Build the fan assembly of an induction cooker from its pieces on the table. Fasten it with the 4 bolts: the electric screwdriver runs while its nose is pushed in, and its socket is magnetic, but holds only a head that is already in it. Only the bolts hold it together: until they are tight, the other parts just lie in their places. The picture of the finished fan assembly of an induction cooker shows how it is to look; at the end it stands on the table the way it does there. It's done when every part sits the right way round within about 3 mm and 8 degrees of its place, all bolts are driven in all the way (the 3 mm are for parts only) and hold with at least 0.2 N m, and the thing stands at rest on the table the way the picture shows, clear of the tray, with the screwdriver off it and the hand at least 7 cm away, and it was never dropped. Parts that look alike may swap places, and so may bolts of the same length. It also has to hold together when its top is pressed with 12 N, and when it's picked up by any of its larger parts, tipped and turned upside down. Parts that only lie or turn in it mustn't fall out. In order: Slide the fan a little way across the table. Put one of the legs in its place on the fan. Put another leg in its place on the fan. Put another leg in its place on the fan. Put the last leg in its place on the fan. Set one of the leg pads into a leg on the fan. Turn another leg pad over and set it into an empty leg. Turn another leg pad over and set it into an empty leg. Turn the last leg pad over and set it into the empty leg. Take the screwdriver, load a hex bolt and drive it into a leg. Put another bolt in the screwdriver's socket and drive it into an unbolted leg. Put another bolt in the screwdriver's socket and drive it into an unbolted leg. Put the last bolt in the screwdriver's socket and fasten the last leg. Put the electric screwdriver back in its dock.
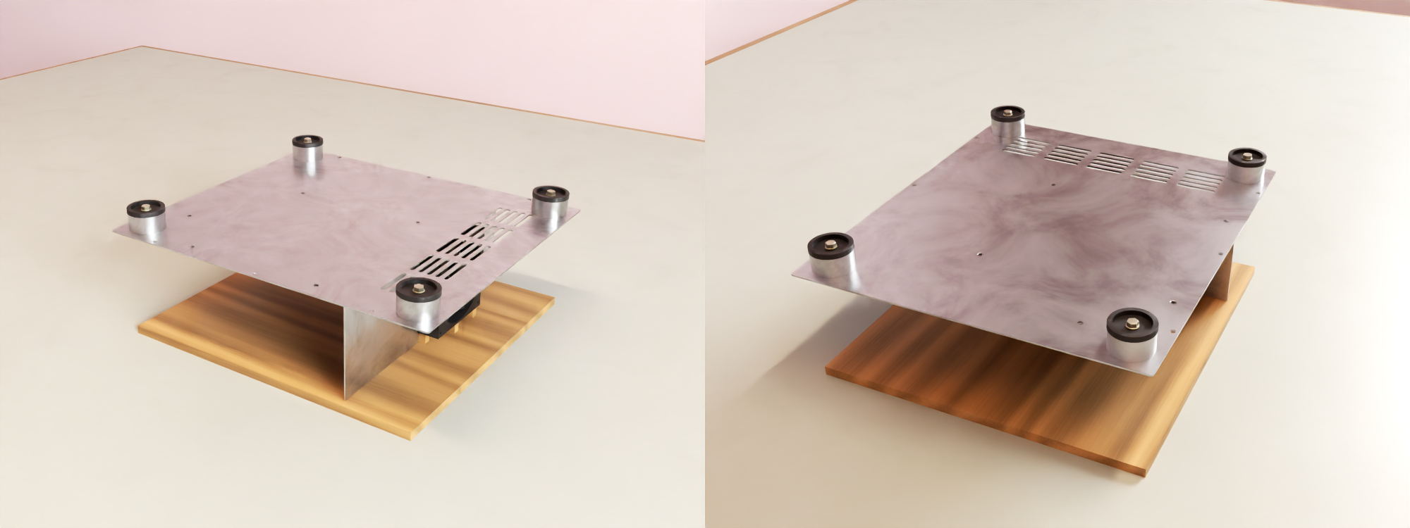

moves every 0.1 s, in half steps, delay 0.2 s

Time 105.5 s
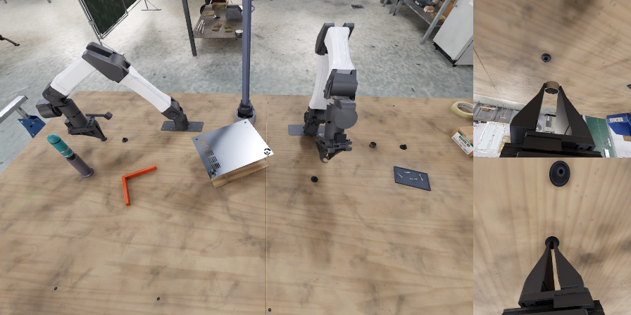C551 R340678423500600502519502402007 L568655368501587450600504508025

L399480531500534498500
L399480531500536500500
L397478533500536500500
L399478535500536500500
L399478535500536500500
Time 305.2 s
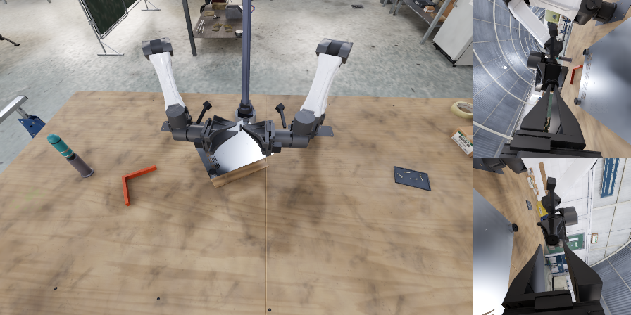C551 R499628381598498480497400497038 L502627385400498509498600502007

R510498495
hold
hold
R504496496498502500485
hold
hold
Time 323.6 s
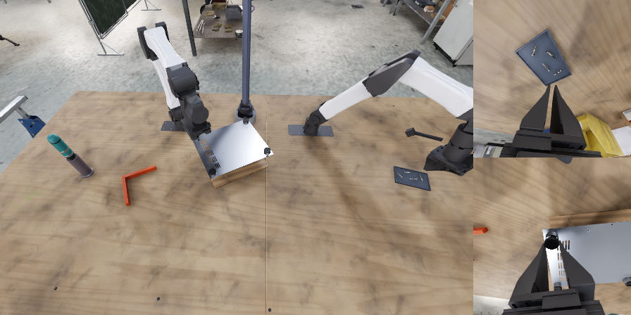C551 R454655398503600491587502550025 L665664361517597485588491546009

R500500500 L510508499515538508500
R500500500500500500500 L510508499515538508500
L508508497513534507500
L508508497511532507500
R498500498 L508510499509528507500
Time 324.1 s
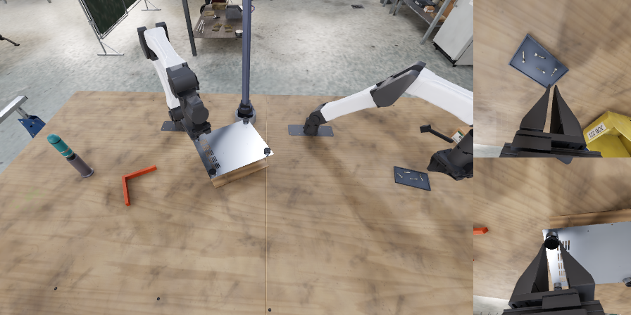C551 R454655398503600491586502550025 L668665361509599493598492517009

L506516499509524507500
L502526498509520505500
L502530498507516505500
L502522498502512502500
hold
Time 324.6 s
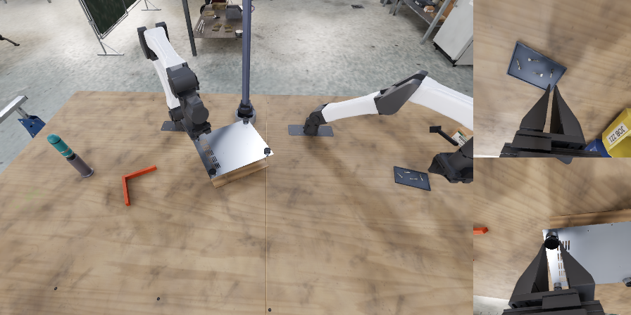C551 R454655398503600491586502550025 L670668361504600497600496499009

L498512496500504500500
L498506496
L500504496
hold
hold
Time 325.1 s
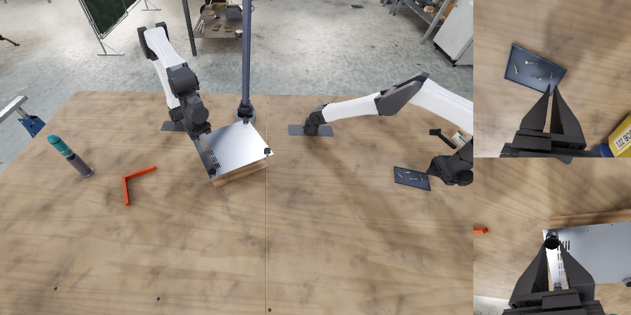C551 R454655398503600491586502550025 L670670361504600497600496496009

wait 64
L500502496
L500506496
L498514496
L496526496
L496534496
L496538496500502500500
L496536498500502500500
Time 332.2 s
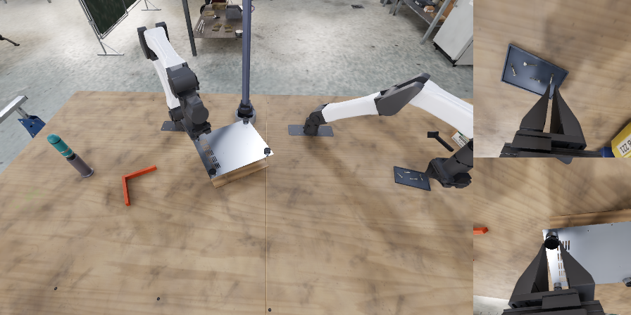C551 R454655398503600491586502550025 L670675361503600498600497496009

L496526496500502502500
L496516496
hold
L496514496500502500497
hold
hold
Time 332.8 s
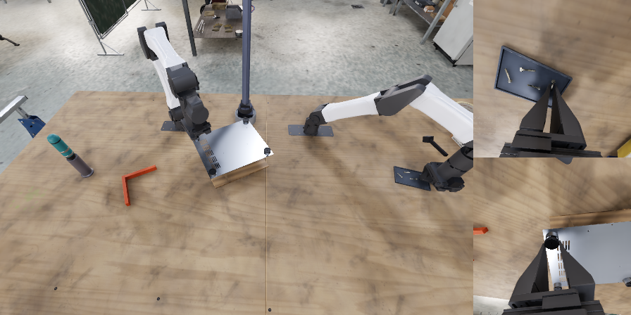C551 R454655398503600491586502550025 L669679361503600498600497496009

L498514498500500502500
L498514498500500502497
hold
hold
L498514496500500502504
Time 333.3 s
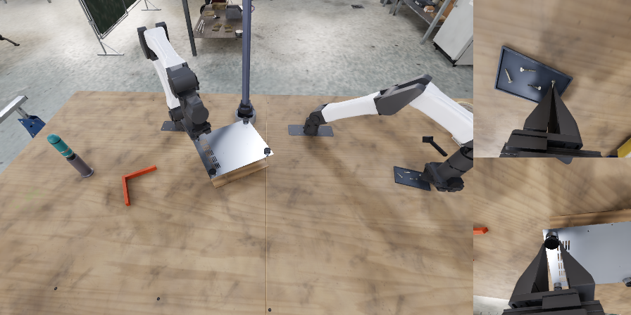C551 R454655398503600491586502550025 L669679361504600498600496496002

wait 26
R500502498
R498504500
R498506500
R498508502500500500514
R498506502500500500508
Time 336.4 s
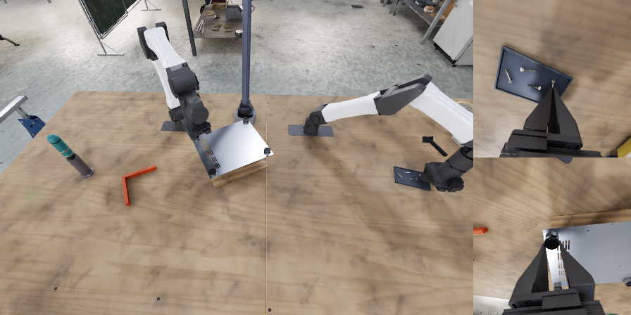C551 R454655398503600491587502550025 L669679361504600498600496496002

hold
R500500500
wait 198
R500494500
R498482500
R496466496498502498500
R493452491496504496500
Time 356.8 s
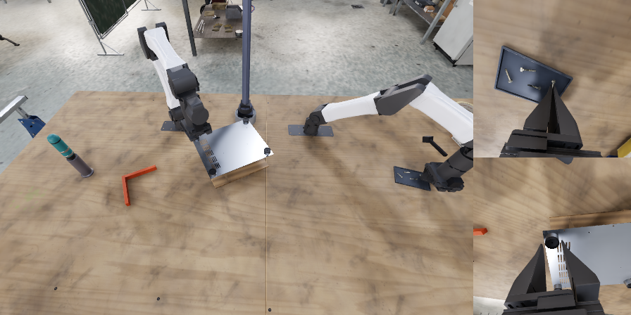C551 R454656399502600491586502550033 L669679361504600498600496496002

R480448484493510495500
R463456478491518493500
R447468474489524493500
R432482471487530493500
R425488472485532494500
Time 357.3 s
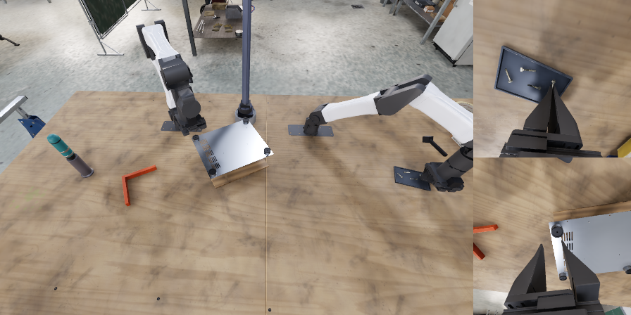C551 R448647395504599487591502542033 L669679361504600498600496496002

R419490475483534494500
R420494483485534496500
R420498489486534498500
R421498493486534498529
R419498495484534498500
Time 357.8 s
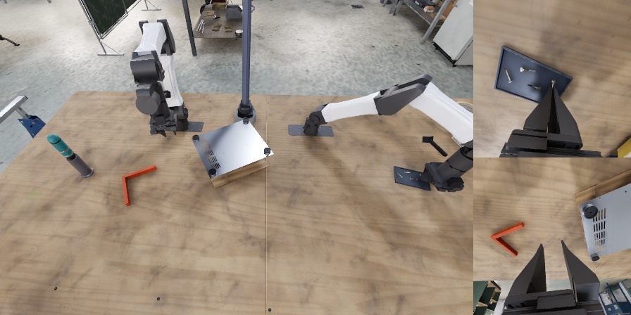C551 R430644389502597474599502514033 L669679361504600498600496496002

R419498493484534500500
R419500495484534502500
R419500495486534502500
R417500497486534504500
R415500497486534504500
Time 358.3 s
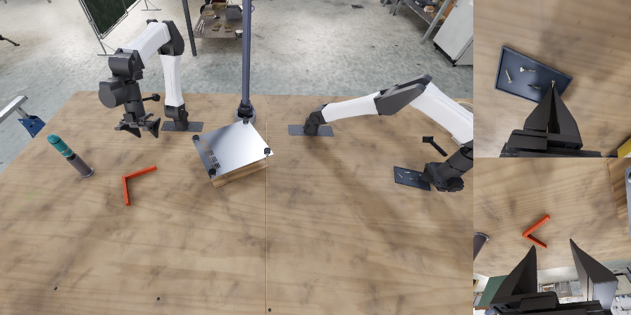C551 R410644387492593463599502485062 L669679361504600498600496496002

R411498498487536506500
R409496498487538506500
R413496495487536506500
R411494494487536507500
R409490494487536509500
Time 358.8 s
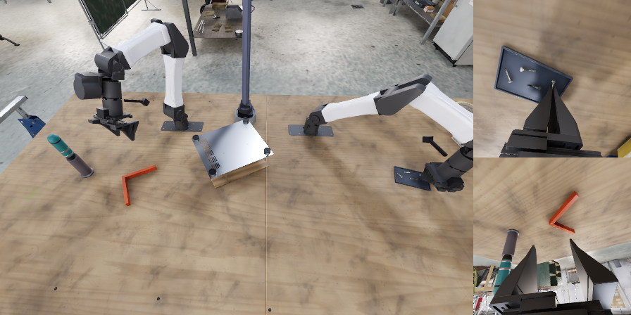C551 R389643387475587458589504455062 L669679361504600498600496496002

R407490496485536510500
R409490496487536511500
R413494495487534511500
R417494493489530509500
R423496492491528509500
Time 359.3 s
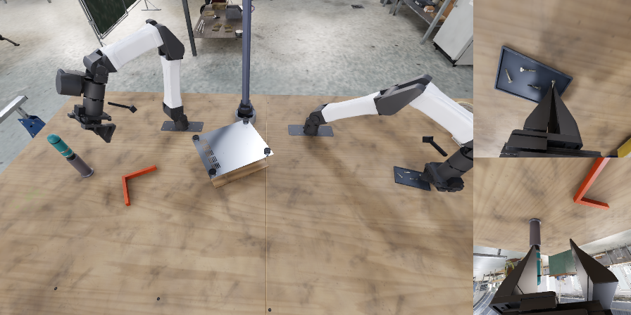C551 R368642386457581459573504431062 L669679361504600498600496496002

R428498488493524507500
R438500485493518507500
R448502486494514505500
R460504486
R470504487498506502500
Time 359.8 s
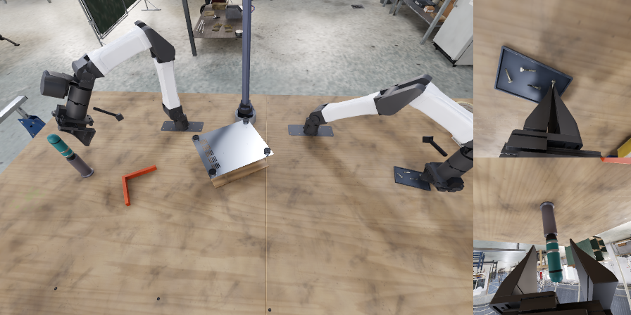C551 R353643384446576463559502419062 L669679361504600498600496496002

R477504490
R481502494
R485500494
hold
hold
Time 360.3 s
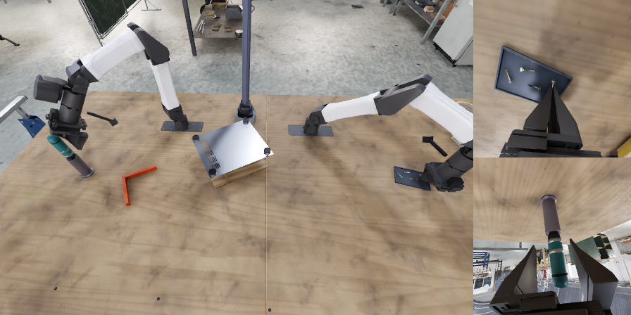C551 R348644382445575464557502418062 L669679361504600498600496496002

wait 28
R489498495498502502500
R487500487498500502500
R478504482
R467510477498500502500
R463514474
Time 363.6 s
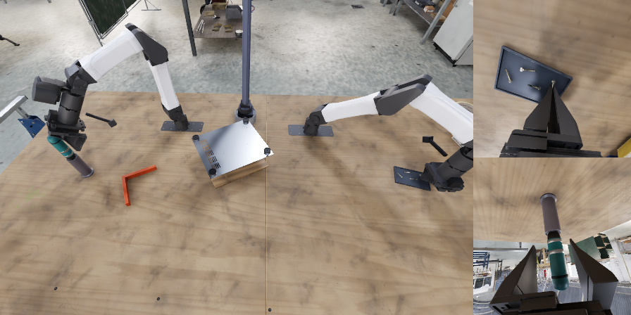C551 R347645380445575464557502418062 L669679361504600498600496496002

R467514471
R473512473
R478510478
R482508484
R487506487498498502500
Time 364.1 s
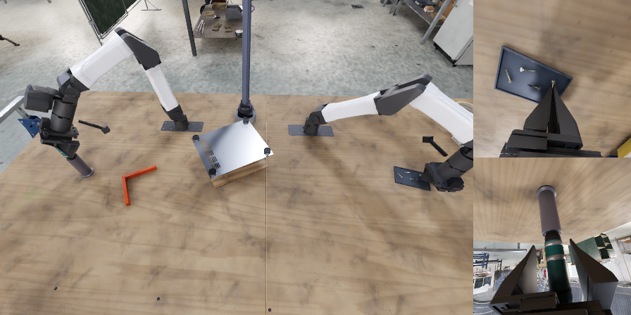C551 R341649375445575463557502418062 L669679361504600498600496496002

R491502489
R495504490
R495504494500500500500
hold
R497504494500500500460
R497504494500500500460
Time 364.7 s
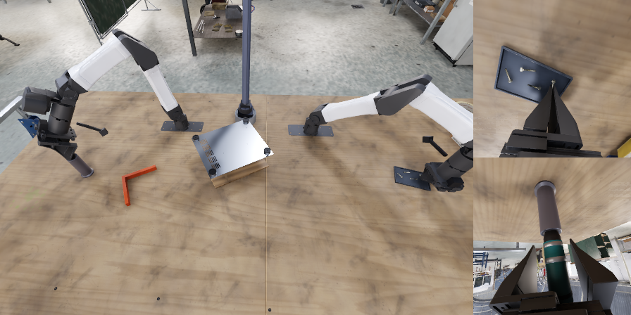C551 R339649374444574463557502418062 L669679361504600498600496496002

R495504494500500500460
R495504494500500500461
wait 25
R494502497 L498512498
R491476493497500506500 L498494496
R487442489491500511500 L497474492498500500500
R485418490491502513500 L491458491496498500500
